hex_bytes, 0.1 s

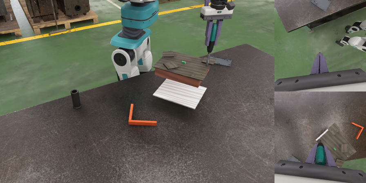R 347 490 1056, 0 100 0, -99 0 -16, 27. L 506 540 1798, 0 100 1, -96 1 -28, 2. Base. Camera 802, 0 59 81, 100 0 0

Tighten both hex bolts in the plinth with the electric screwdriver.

8057F87FC80780BA5DFFD800800800800800800FFC800800800
